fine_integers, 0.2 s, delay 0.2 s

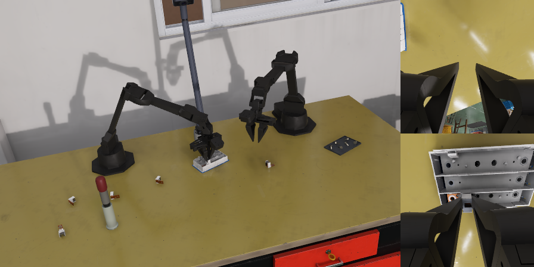R 268 -43 47, 0 0 -100, -36 93 0, 11. L 423 138 191, 15 -17 -97, 74 67 0, 23. Camera 1875 -343 1095, -86 15 -49, 23 97 -10
26770,-4281,4709,5818,-30829,-21,1136,42265,13765,19078,11807,26797,-1355,2338

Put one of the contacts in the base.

26776,-4269,4551,5703,-30830,31,136,42266,13763,19077,11813,26810,-1354,2368
